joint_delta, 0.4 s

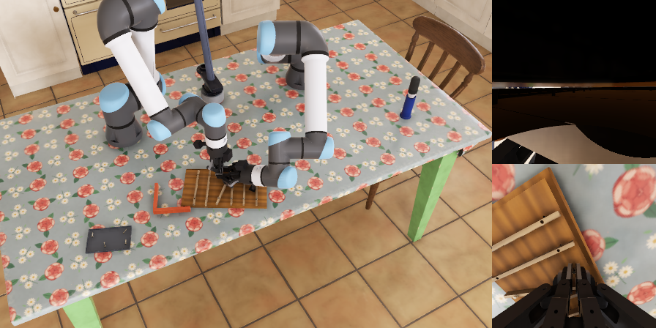R joints 18 12 127 139 90 -19, 446 -156 802, 0 1 -100, -60 80 0, 4. L joints 26 50 76 78 35 36, 463 -143 798, -74 -56 -38, 60 -80 0, 30. Camera 1603 -565 2151, -62 28 -73, 42 91 -1

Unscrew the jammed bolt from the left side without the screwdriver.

R499507502509501500496 L500500501500500498490
